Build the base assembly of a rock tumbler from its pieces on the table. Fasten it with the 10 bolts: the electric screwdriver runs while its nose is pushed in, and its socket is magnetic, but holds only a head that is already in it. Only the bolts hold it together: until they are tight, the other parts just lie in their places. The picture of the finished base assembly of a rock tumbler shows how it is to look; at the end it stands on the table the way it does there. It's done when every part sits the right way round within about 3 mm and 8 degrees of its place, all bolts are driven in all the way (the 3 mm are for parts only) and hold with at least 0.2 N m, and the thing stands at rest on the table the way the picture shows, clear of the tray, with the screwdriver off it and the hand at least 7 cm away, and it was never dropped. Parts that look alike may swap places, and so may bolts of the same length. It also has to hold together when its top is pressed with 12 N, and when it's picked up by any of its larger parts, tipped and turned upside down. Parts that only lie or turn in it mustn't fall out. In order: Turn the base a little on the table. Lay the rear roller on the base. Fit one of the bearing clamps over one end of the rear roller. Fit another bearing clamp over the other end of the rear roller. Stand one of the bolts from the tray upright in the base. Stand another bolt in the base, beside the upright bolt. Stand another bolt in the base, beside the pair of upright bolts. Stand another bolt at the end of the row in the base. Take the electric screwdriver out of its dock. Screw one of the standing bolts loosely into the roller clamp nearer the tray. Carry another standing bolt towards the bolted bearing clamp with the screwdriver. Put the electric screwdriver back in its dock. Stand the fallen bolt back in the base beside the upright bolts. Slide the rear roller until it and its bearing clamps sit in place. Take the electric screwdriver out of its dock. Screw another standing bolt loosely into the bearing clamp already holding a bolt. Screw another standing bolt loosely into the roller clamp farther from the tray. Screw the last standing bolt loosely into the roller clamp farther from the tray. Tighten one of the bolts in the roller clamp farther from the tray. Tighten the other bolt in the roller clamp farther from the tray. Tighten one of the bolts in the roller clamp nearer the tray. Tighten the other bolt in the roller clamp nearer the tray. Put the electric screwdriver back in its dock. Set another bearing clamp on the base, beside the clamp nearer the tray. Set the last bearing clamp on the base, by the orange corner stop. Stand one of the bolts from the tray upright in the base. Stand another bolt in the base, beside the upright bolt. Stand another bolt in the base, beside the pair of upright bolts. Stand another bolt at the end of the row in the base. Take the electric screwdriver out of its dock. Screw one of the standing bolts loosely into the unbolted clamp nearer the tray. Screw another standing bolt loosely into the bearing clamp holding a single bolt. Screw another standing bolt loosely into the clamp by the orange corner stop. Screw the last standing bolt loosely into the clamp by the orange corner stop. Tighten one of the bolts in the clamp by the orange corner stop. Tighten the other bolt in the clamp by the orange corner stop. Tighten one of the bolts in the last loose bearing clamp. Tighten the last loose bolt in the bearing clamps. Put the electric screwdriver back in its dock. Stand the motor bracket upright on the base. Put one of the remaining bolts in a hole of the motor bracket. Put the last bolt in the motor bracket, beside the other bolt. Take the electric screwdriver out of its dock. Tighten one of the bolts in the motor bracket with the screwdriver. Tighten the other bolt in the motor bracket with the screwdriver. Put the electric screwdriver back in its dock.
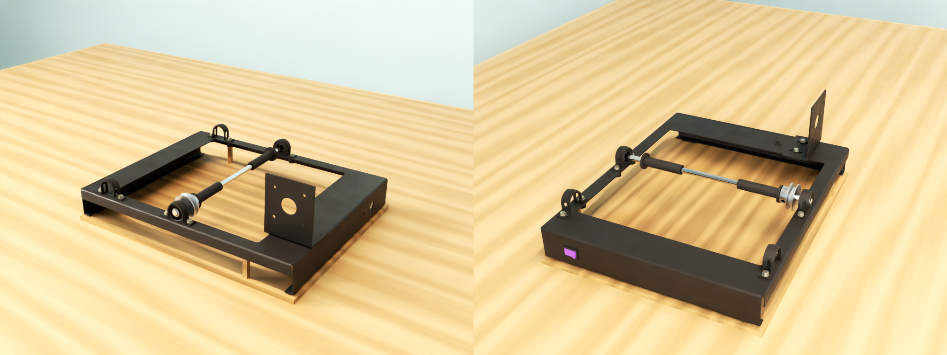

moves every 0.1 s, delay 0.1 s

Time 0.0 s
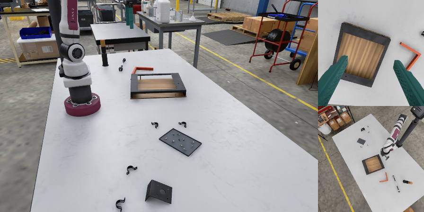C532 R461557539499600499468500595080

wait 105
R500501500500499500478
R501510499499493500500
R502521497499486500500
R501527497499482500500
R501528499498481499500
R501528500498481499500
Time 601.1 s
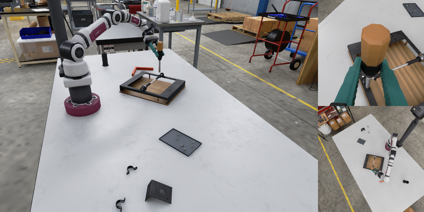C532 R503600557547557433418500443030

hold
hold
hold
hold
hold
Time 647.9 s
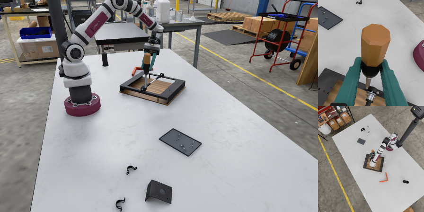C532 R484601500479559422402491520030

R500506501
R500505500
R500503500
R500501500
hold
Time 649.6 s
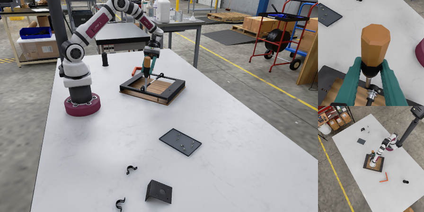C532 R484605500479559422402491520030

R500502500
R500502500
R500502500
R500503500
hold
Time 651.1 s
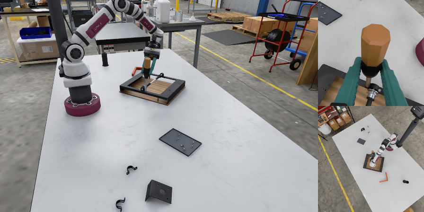C532 R484606501479559422402491520030

hold
hold
R500502499
R500503499
hold
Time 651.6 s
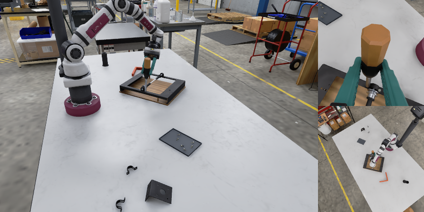C532 R484606501479559422402491520030

hold
hold
hold
R500503500
hold
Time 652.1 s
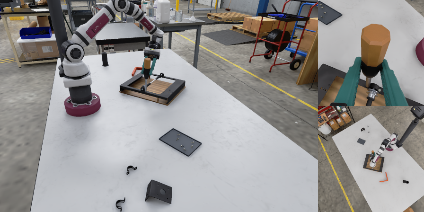C532 R484607501478559422402491520030

hold
hold
R500503499
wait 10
R500501499
R499498499
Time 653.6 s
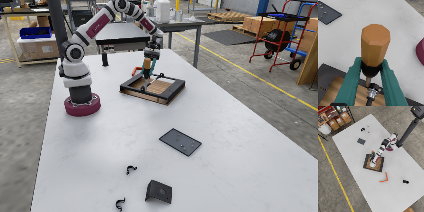C532 R484607501478559422402491520030

R499497499
R500498499
R503499498501500503500
R506500497503500506500
R508500496504500508500
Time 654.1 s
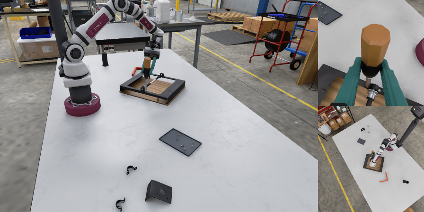C532 R484606500478560423403489520030

R509501495504500509500
R508501495504499508500
R508501495504499508500
R508502496504499508500
R508502496504500508500
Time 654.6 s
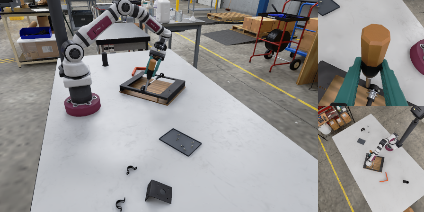C532 R488607498467561428406472519030

R507499496503500506500
R505495497
R502495499500499500500
R501497500
hold
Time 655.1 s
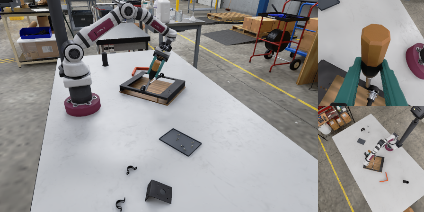C532 R491606496462562431409463517030

hold
hold
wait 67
R500497501
R500491502500498500500
R499485505500496501500
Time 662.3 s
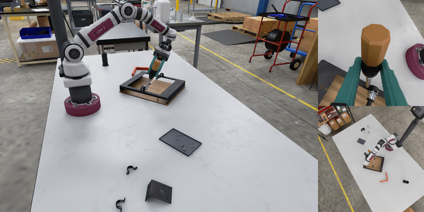C532 R491605497463562431409463516030

R495482510499492501500
R490481516498488501500
R486482521498484501500
R485484525499482501500
R484485527499482501500
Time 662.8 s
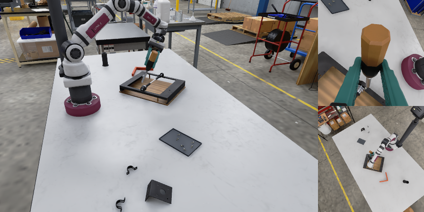C532 R488597503475560424407462500030

R483486527500482500500
R482487526500482500500
R482487525500481500500
R482487525500481500500
R482488526501482500500
